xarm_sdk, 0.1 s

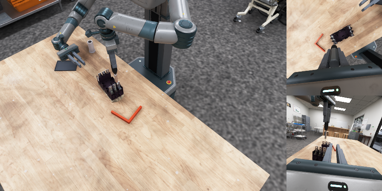R 645 68 170, 0 100 0, 100 0 0, 17. L 567 295 287, 0 6 -100, -46 -89 -5, 29. Base. Camera 1005 968 1083, -41 -42 -81, -72 70 0
right.set_servo_cartesian([644.9, 67.8, 170.3, -111.4, -89.7, 21.5])
right.set_gripper_position(111)
left.set_servo_cartesian([566.7, 295.0, 286.8, -177.2, 1.5, -27.2])
left.set_gripper_position(192)
base.move(0.0, 0.0, 0.0)

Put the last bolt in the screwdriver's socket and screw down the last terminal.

right.set_servo_cartesian([645.0, 67.5, 170.2, -104.4, -89.7, 14.6])
left.set_servo_cartesian([556.4, 301.5, 268.5, -176.7, 2.2, -29.6])
left.set_gripper_position(1)
base.move(0.0, 0.2, 0.0)
